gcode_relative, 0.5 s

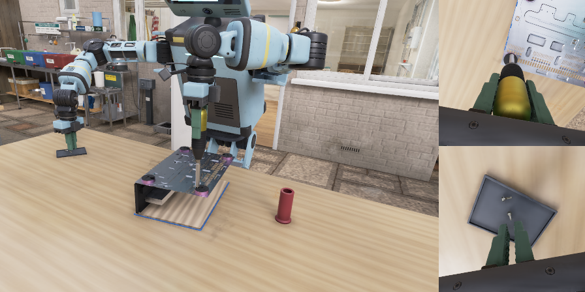R 427 -472 33, 0 0 -100, -99 -10 0, 9. L 577 239 274, 0 0 -100, -97 -23 0, 36. Base. Camera 1147 571 480, -84 -41 -35, -45 89 5

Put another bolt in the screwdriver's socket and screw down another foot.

T1 G91 G1 X0.0 Y0.0 Z0.0 A0.0 B0.0 C0.0 S9.7
T2 G91 G1 X-0.8 Y-0.3 Z-3.3 A0.0 B0.0 C0.0 S0.3
